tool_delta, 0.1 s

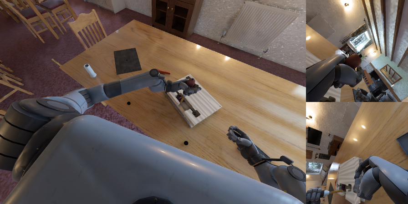R 378 527 123, -75 -1 66, 55 56 62, 0, tips 18 39 107, 24 50 109, 6 43 72, -13 41 64. L 215 421 263, 65 -4 -76, -76 1 -65, 0, tips 39 -59 105, 24 -37 70, 6 -36 69, -12 -32 65. Base. Head 21 62. Camera 647, 0 88 47, 100 0 0

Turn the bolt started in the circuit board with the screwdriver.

R500500500t500500500i500500500m500500499r500500500 L501508499481499500500t499496498i499492486m502489491r501489487
